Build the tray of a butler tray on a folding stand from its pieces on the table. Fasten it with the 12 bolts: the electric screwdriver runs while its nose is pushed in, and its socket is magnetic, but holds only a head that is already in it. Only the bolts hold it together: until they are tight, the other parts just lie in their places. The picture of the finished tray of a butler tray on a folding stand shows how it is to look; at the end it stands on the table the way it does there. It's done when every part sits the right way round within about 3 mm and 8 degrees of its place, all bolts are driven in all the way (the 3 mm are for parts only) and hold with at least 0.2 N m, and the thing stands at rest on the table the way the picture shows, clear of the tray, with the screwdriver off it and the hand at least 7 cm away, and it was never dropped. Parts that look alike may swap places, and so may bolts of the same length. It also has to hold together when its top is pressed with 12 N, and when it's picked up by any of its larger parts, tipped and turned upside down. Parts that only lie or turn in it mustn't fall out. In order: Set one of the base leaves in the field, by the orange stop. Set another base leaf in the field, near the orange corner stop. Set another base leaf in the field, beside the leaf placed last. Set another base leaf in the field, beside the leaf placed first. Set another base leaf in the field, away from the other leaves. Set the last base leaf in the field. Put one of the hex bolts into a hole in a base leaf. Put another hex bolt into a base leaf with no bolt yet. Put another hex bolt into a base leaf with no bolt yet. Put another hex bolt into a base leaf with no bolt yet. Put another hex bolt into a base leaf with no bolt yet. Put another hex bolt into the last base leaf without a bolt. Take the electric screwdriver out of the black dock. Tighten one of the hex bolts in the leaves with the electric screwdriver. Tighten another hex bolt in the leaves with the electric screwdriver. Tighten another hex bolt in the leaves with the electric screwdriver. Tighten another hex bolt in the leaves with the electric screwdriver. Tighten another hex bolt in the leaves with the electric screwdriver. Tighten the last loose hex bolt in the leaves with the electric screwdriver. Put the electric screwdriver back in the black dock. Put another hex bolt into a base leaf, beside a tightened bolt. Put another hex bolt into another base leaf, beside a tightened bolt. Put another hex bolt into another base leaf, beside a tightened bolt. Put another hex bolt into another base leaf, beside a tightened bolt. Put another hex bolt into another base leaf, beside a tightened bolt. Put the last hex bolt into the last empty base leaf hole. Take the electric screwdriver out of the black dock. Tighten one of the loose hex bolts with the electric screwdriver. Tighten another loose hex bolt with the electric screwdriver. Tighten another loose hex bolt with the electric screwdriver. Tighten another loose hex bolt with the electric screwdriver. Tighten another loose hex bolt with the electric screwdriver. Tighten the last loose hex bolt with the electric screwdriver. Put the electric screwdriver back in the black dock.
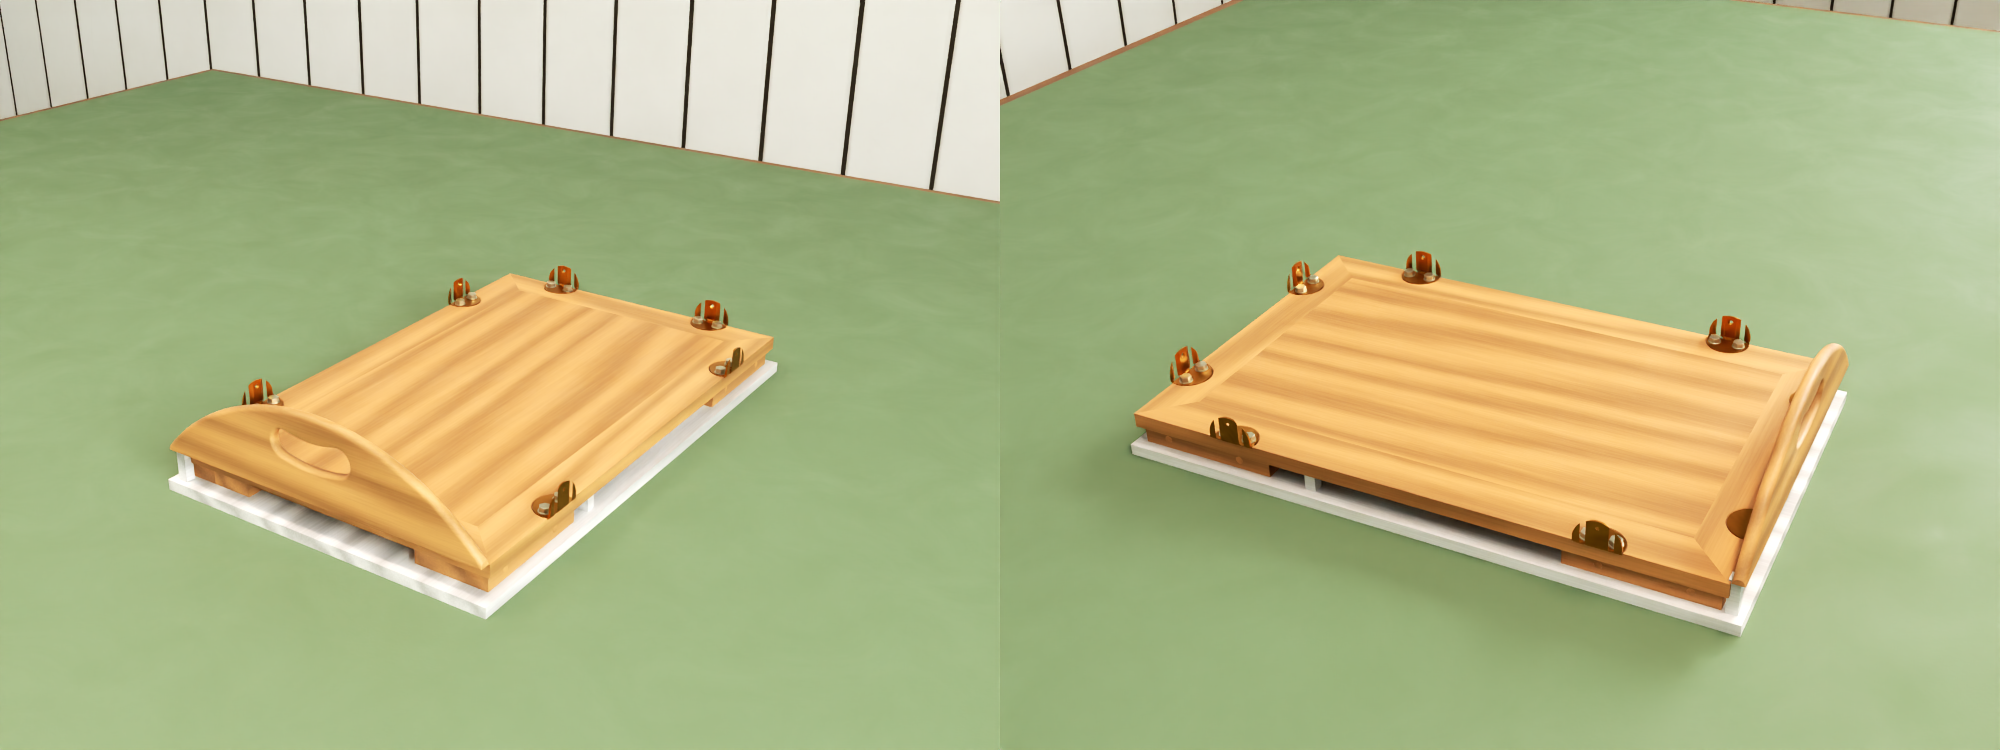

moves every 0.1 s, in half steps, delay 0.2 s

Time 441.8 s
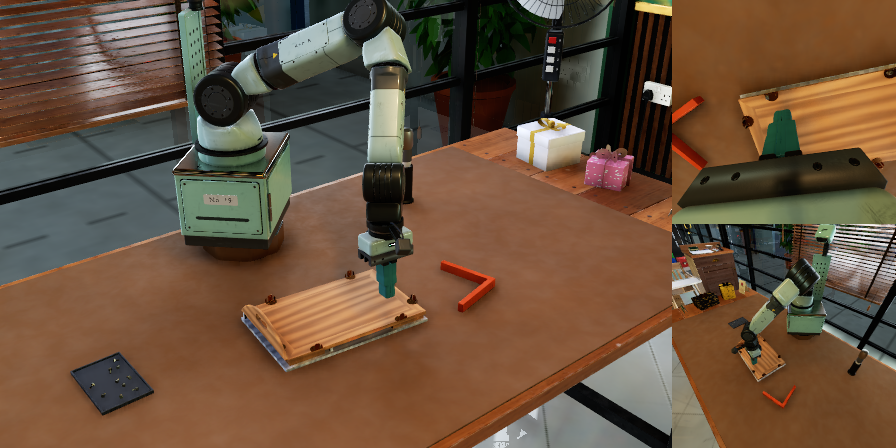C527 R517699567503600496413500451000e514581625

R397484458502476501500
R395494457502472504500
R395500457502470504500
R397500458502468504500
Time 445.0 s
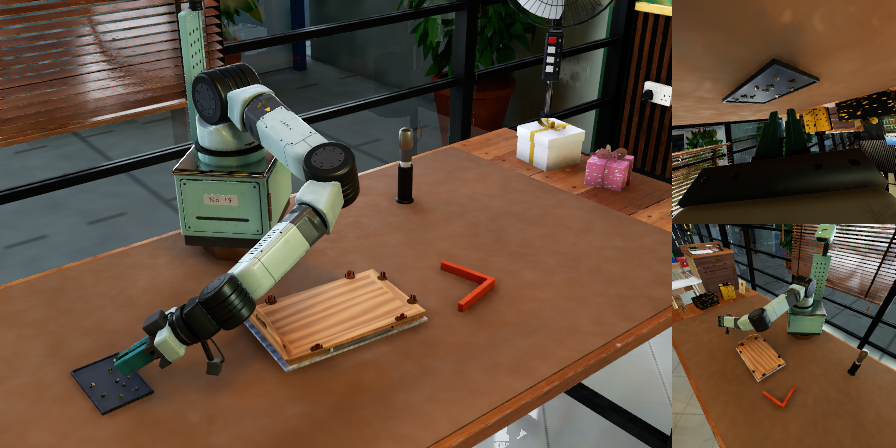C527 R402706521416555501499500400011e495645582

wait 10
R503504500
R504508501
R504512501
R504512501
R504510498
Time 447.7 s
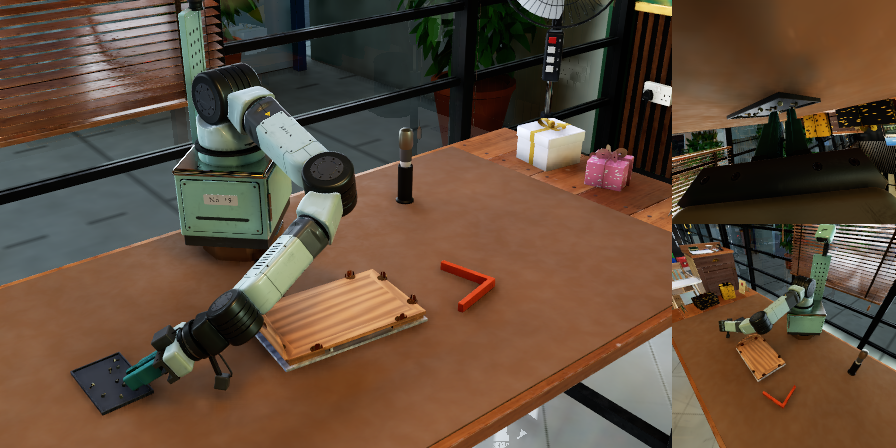C527 R405714521416555500499499400011e494650584

R500504500
R501502498
R500502500
R500502500
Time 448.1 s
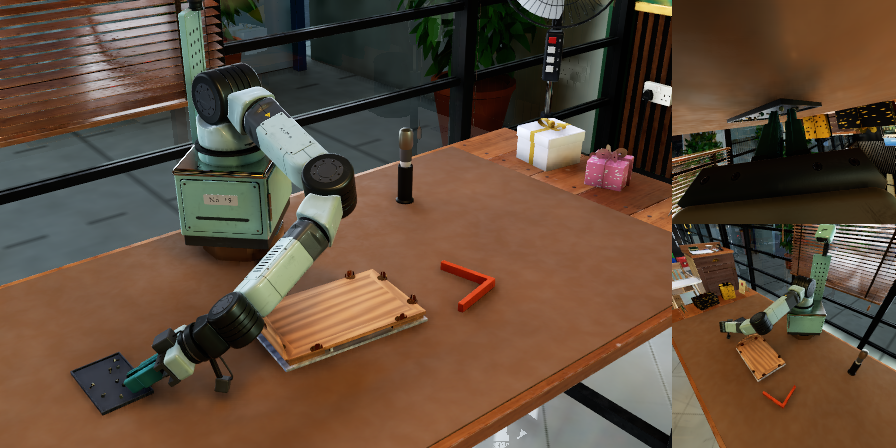C527 R405716521416555500499499400011e494651584

R500502500
hold
hold
hold
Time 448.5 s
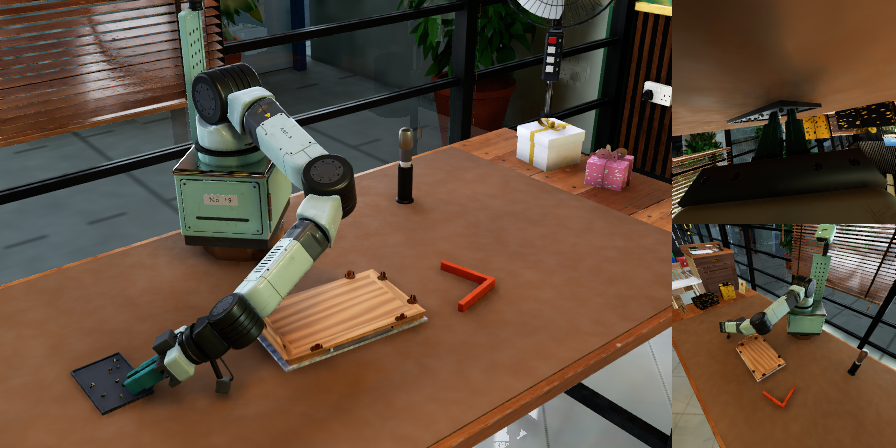C527 R405716521416555500499499400011e494652584

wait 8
R500502503
hold
R500502500
hold
hold
hold
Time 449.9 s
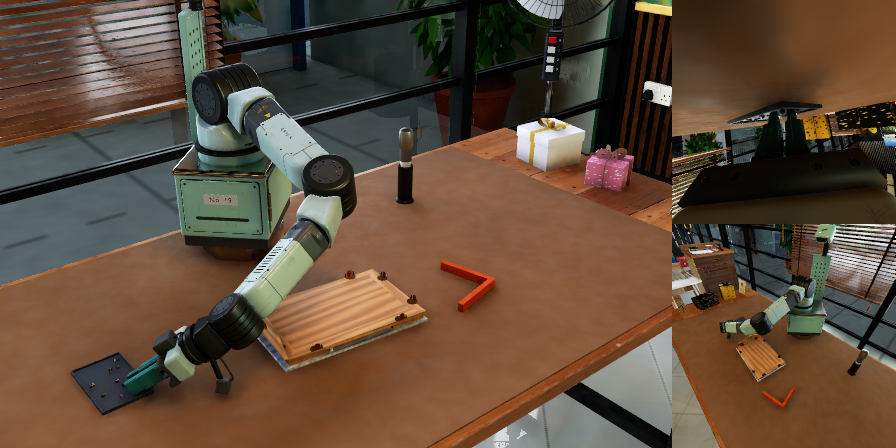C527 R405717521416555500499499400011e494652584

hold
hold
R500500500500500500495
hold
hold
R500500500500500500497
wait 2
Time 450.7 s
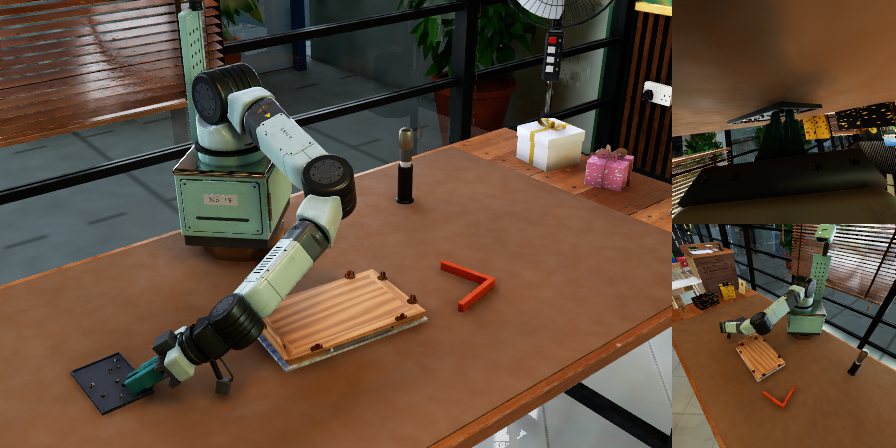C527 R405717521416555500499499400007e494652584

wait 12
R500498500
R499494502
R499488502
R500484500
R504472501
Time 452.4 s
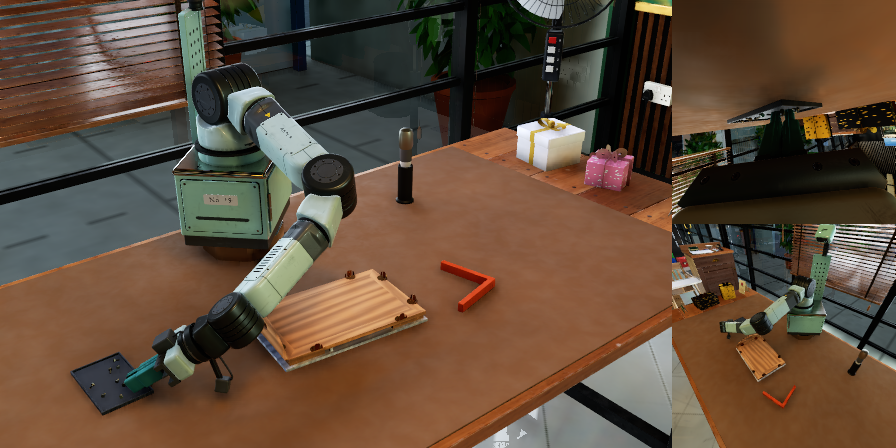C527 R405716521416555500499499400006e494652584

R509460504
R528450513501500498500
R554444524501498496500
R577446533500496490500e564442548
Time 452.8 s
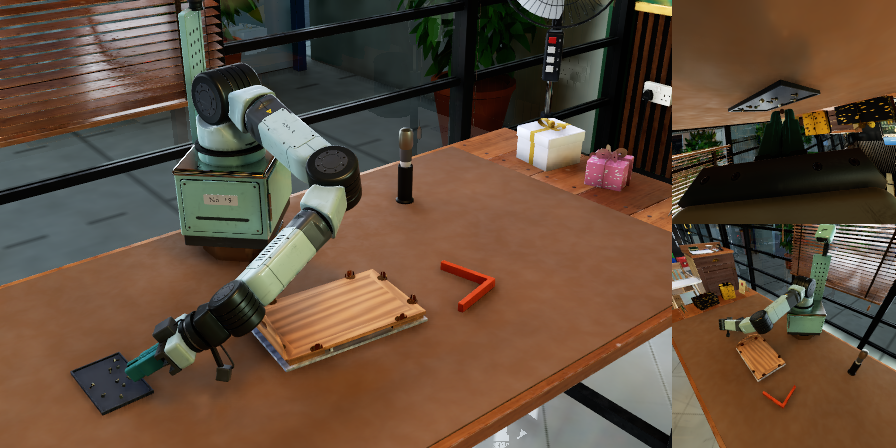C527 R406709522416555500500499400006e496648584

R588450538500494486500
R587460540500492483500
R592468543501490478500
R593482545502490477500
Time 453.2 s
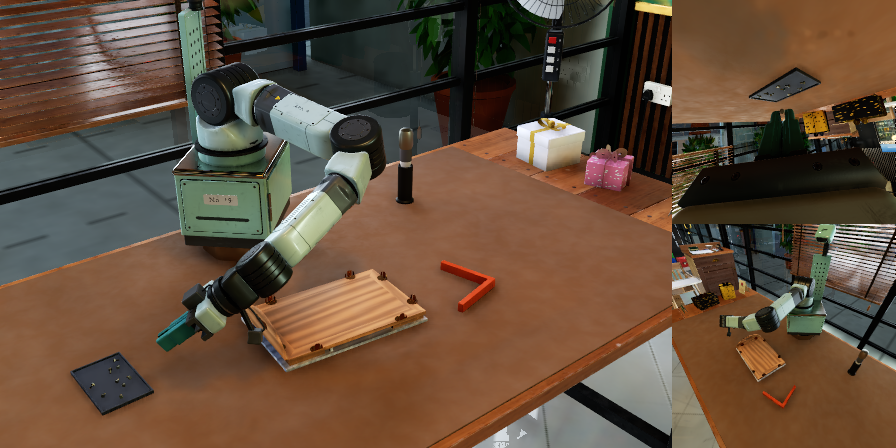C527 R422698529421562497503499400006e508636593

R596488544503488475500
R595494546505488472500
R596500549505486469500
R598502548506486467500
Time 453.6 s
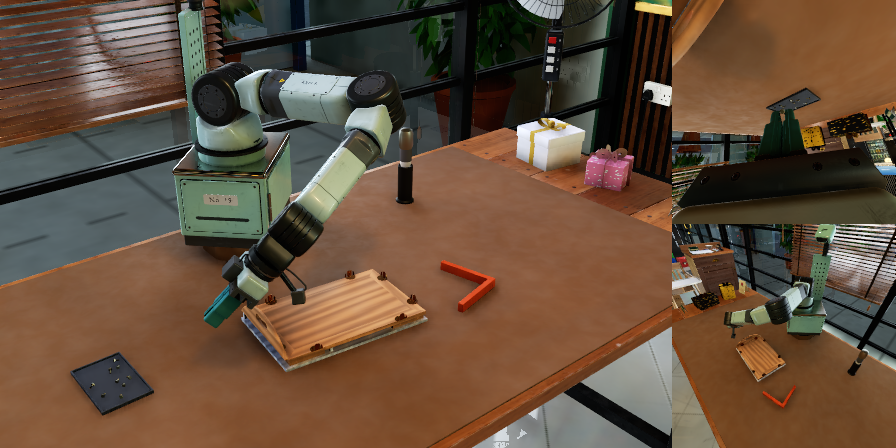C527 R442694538434574491512499401006e518618605

R598500548508486469500
R600500546509484467500
R600500546509484467500
R600500546510484465500
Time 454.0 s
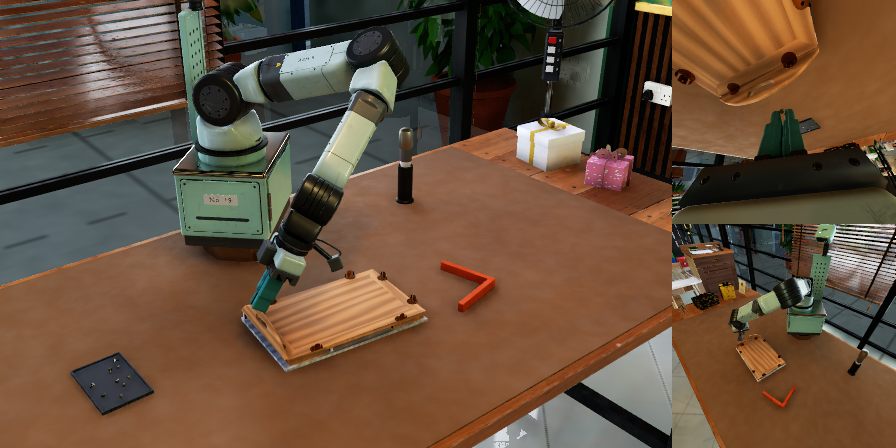C527 R465694549456589489524500403006e518595616

R596500544510484468500
R601498545510484468500
R600496549512486469500e478454517
R598498548513488472500
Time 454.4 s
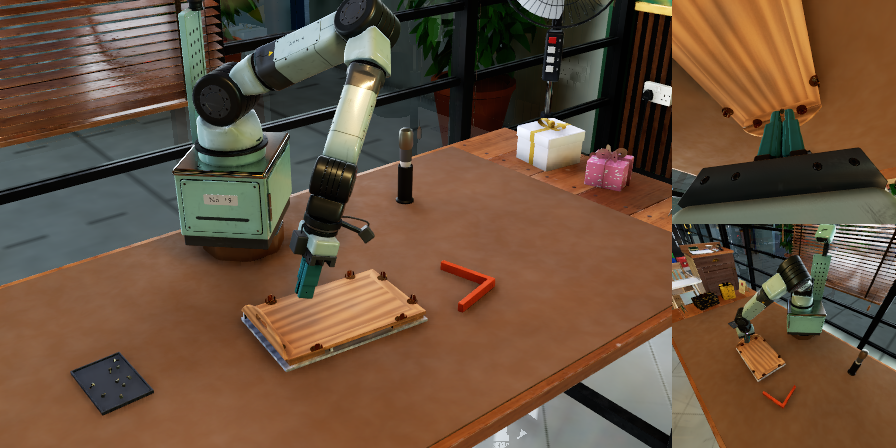C527 R486694559479597492535499407006e513580621

R597502547513488475500
R596506544511488478500
R595510543510490480500
R595520543510492483500
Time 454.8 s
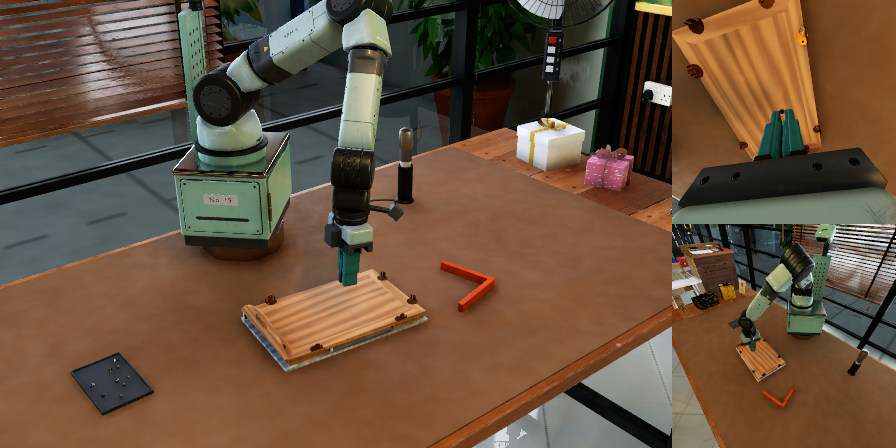C527 R506695569498600499544500410006e510575623

R590532542508494486500
R578544539504494491500
R561548529502496494500
R540546519
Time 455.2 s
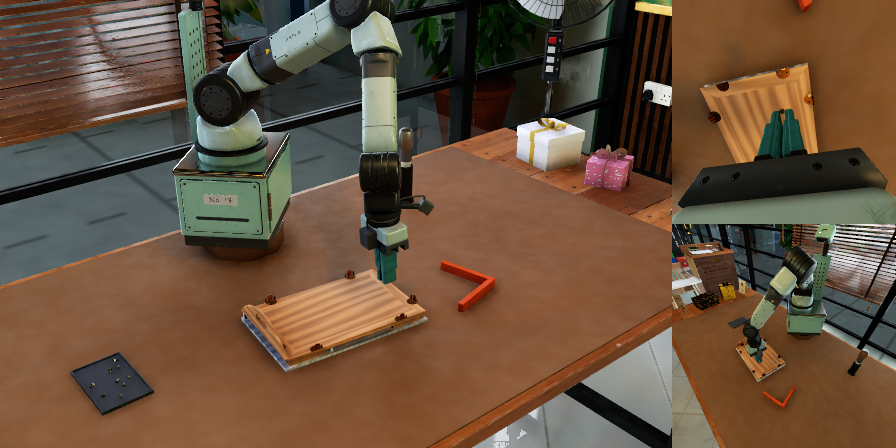C527 R523699577507600504548500412006e512576625

R519538508501500498500
R506528502
R502520501
R500510500
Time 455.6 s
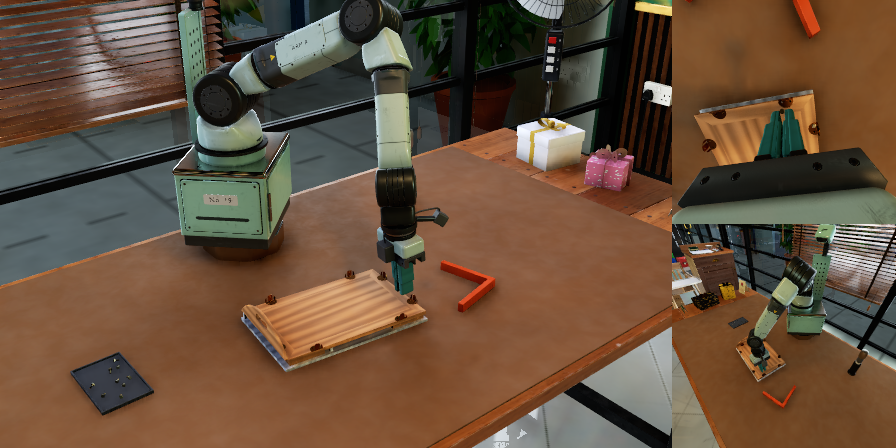C527 R530708580509599505549500413006e516583624

R500504500
hold
hold
hold
hold
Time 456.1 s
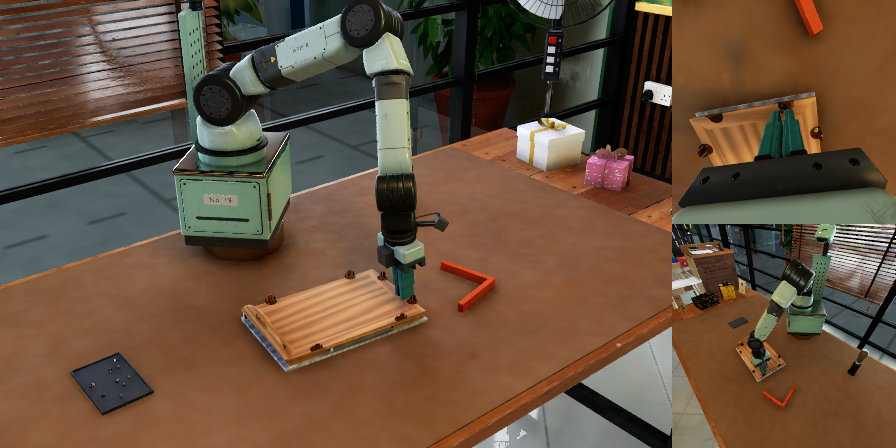C527 R531710580509599505549500413006e516585623

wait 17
R500502500
R500506503
R502508504
R502508504
R503506502
R503506502
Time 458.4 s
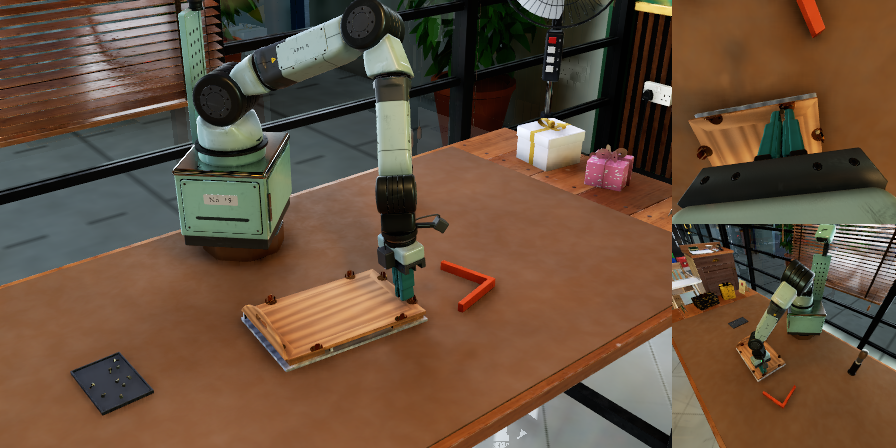C527 R531711581509599505549500413006e517586623

R502504501
hold
hold
R499502502
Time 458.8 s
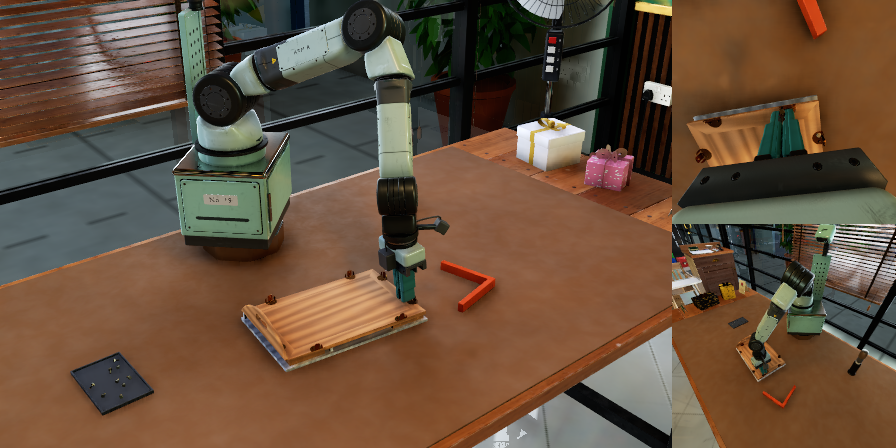C527 R531712581509599505549500413006e517587623

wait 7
R501500498
hold
R500500497
hold
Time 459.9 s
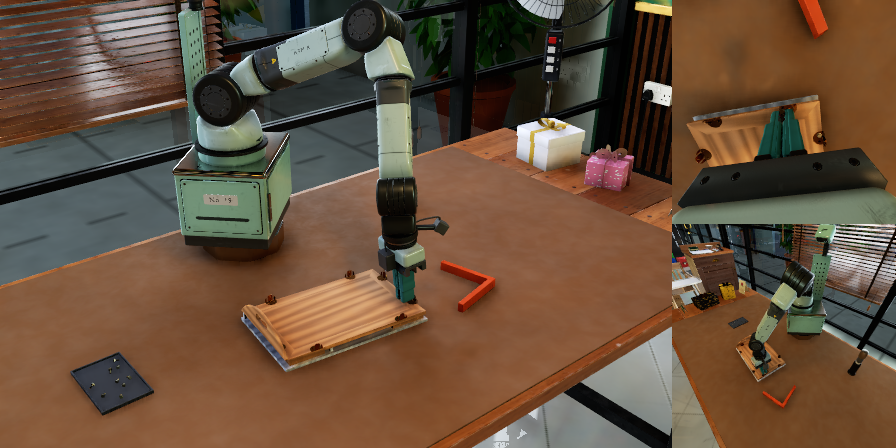C527 R531713581509599505549500413006e517587623

hold
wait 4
R502500501
hold
hold
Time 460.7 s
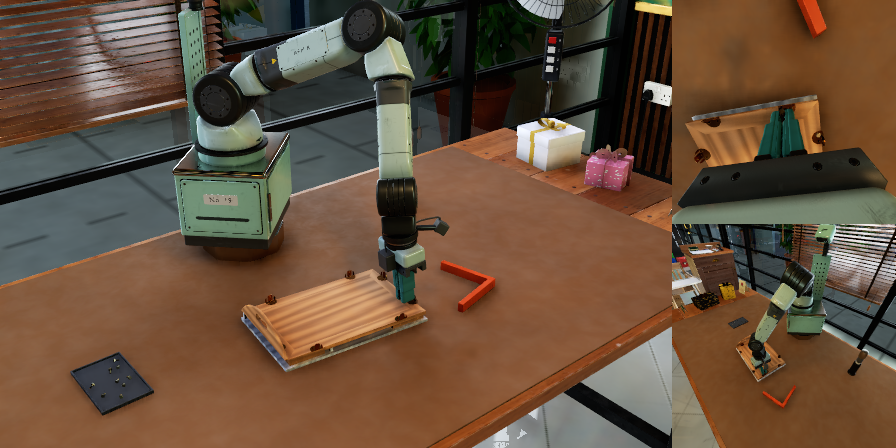C527 R531713581509599505549500413006e517587623

R500502500
hold
hold
hold
hold
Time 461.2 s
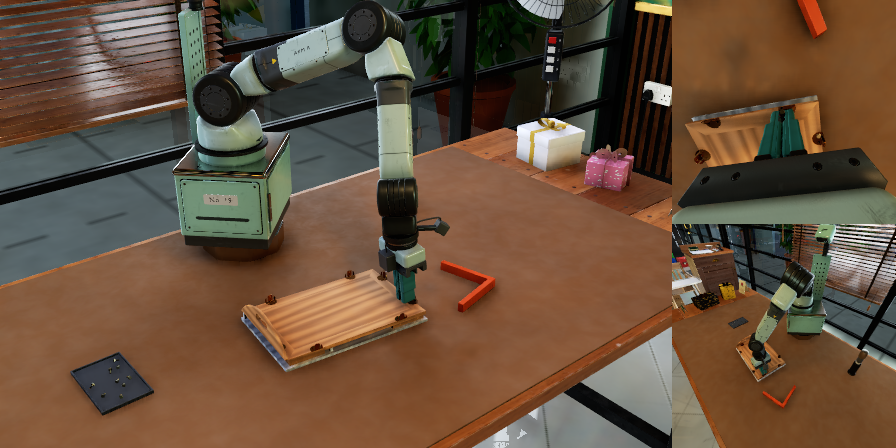C527 R531713581509599505549500413006e517587623

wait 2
R500502500
R500504500
R500504500
R500504500
R500504500
hold
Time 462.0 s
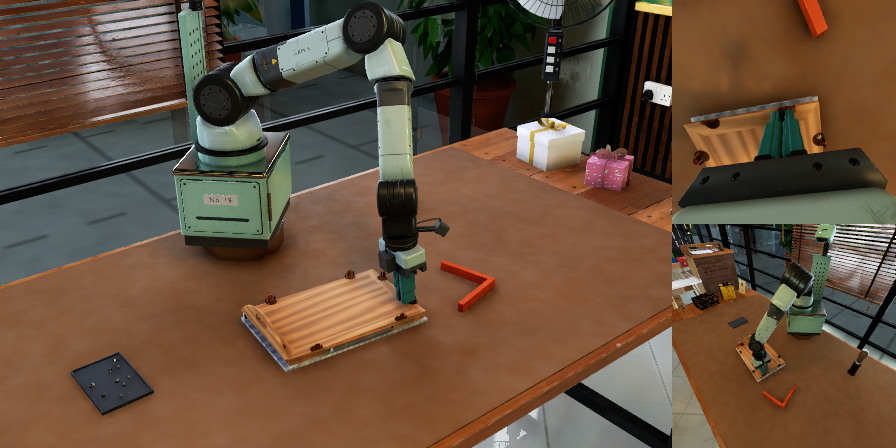C527 R531714581509599505549500413006e517587622

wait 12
Re490494480
hold
hold
hold
R500498500
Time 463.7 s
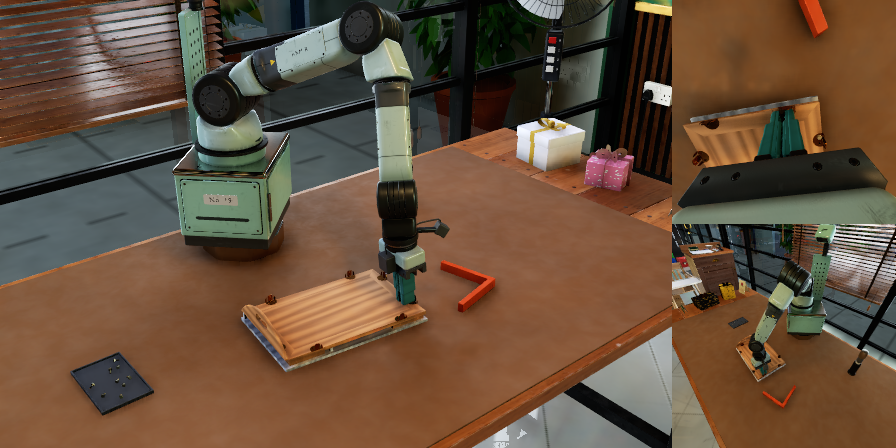C527 R531714581509599505549500413006e516587620

R500496500
hold
hold
hold
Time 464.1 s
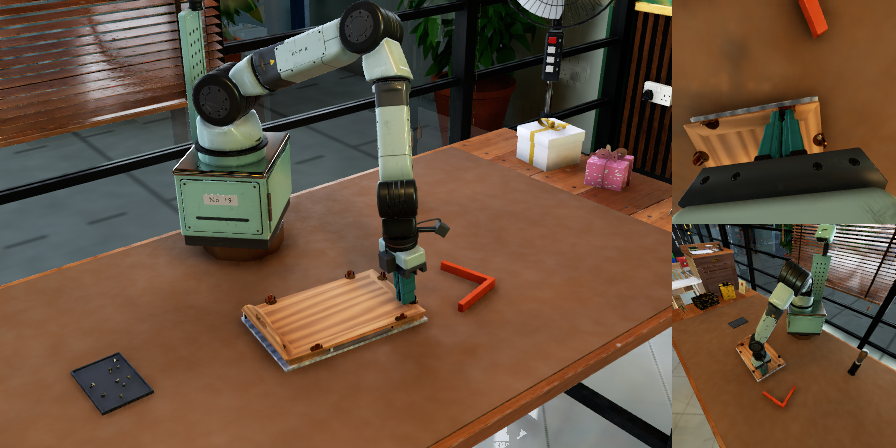C527 R531714581509599505549500413006e516586620

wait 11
R498496499
hold
hold
hold
hold
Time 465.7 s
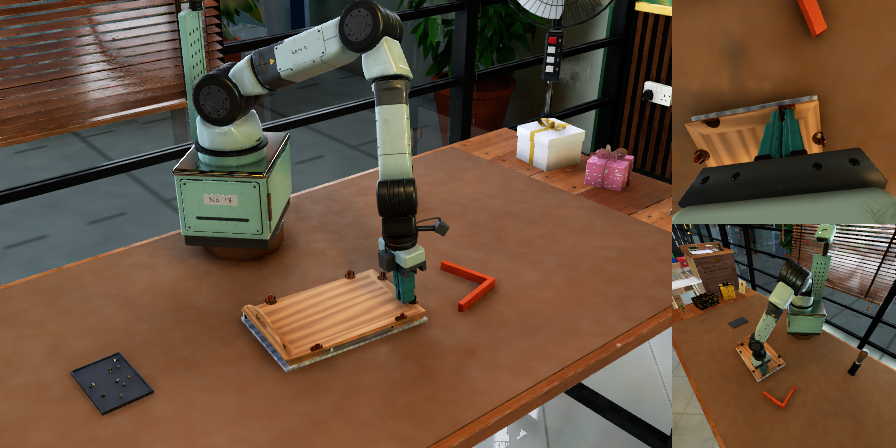C527 R531713581509599505549500413006e515586620

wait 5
R500502500
R500504500
R500506500
hold
R500504500
hold
hold
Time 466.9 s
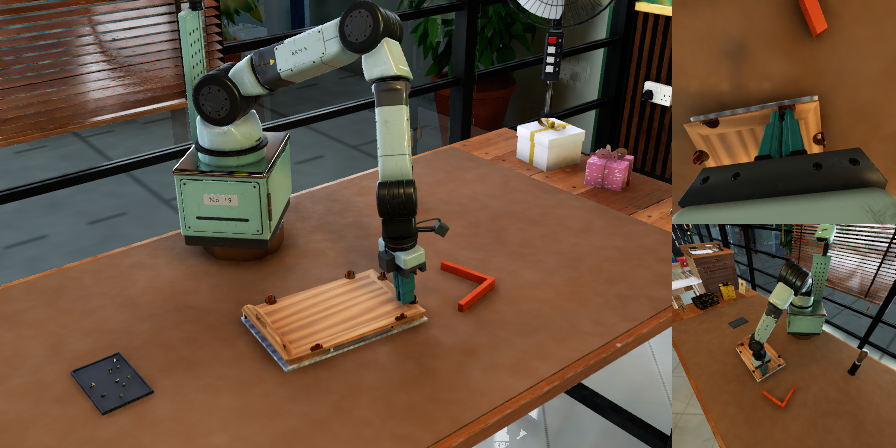C527 R531714581509599505549500413006e516586620

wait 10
Re490496486
hold
R500502500500502500500
hold
R500500500
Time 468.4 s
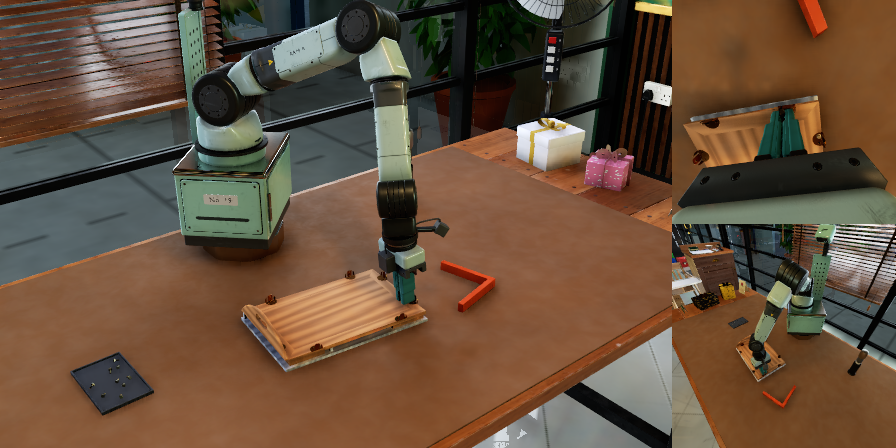C527 R531714581509599505549500413006e514585618

hold
R500498500
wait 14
R500498500
hold
R500498500
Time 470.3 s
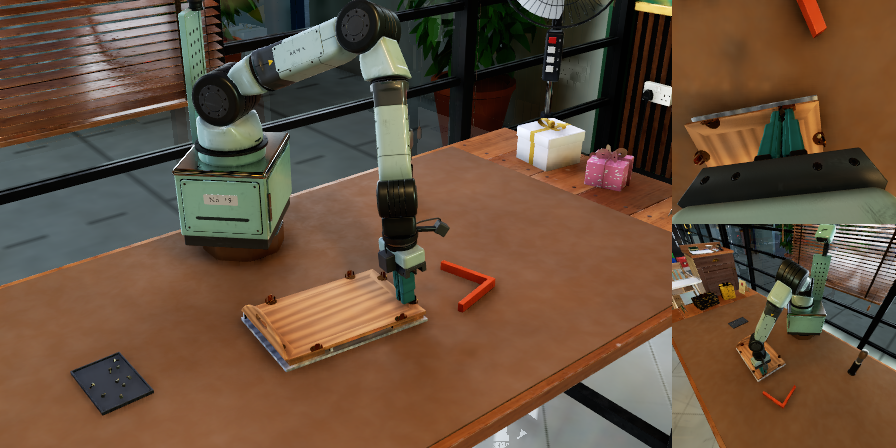C527 R531713581509599505548500413006e514585618

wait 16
R501502498
R501504498
R500506500
hold
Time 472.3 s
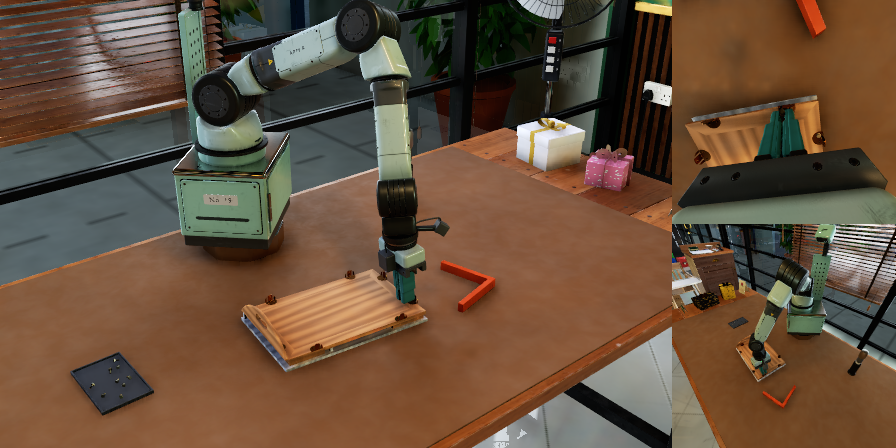C527 R531713581509599505548500413006e514585618

R500504500
hold
hold
hold
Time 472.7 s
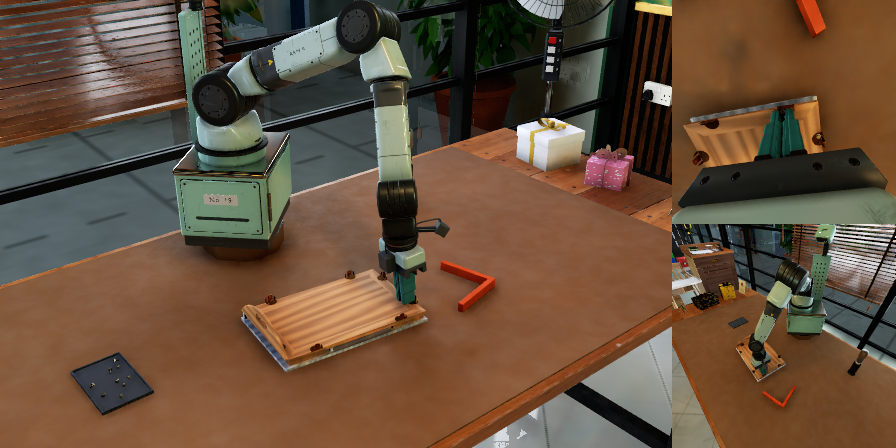C527 R531713581509599505548500413006e514585618

hold
hold
hold
hold
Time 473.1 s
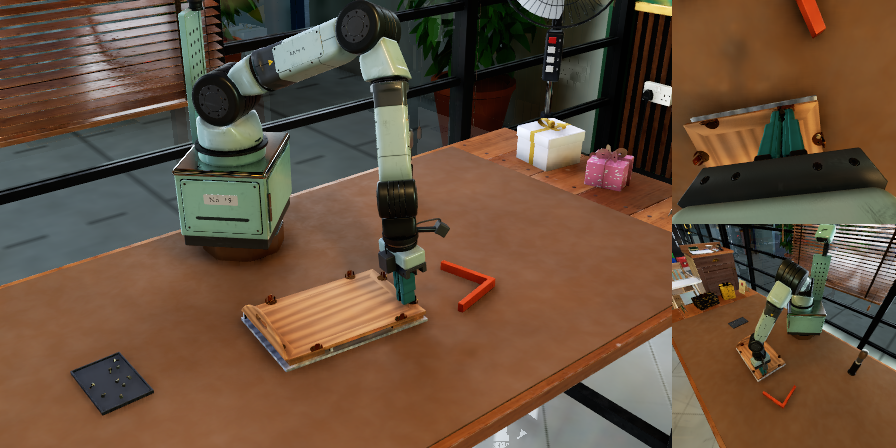C527 R531713581509599505548500413006e514585618

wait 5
Re494498491
hold
hold
R500502500
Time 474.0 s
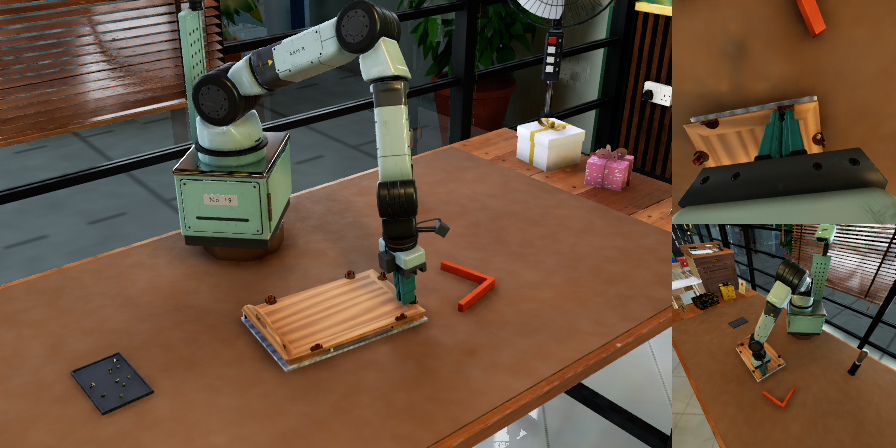C527 R531713581509599505548500413006e514585617

R499500502
R499498502
R500498500
hold
hold
